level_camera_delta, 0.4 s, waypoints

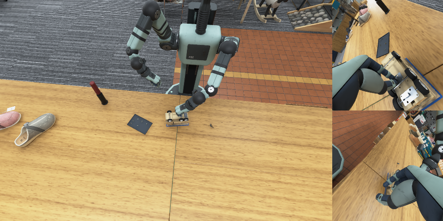R -76 809 644, 0 100 0, 96 0 -29, 10, tips 13 24 104, 13 56 105, 5 37 62, -9 34 55. L 79 872 466, 6 100 1, 99 -6 11, 0, tips 13 -32 104, 14 -45 106, 5 -37 54, -8 -36 48. Base. Camera 983, -1 87 49, 100 1 0

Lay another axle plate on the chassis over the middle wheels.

R501500499500500500499t500500500i500500500m500499500r500500499 L503512500500501501500t502492498i502509498m500500500r500501501 B500501500
